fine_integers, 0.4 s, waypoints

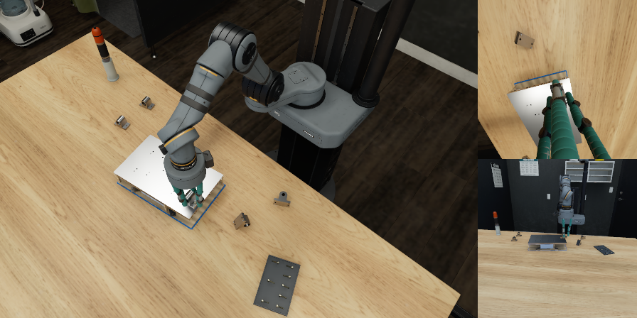R 570 -3 119, 0 0 -100, 79 62 0, 34. Base. Camera 864 443 1080, -42 -38 -83, -67 74 0
56970,-286,11917,-13706,-28232,-39,3405,0,0,0

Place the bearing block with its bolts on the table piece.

56957,-5624,11089,-13333,-28375,85,2420,-1,13,0
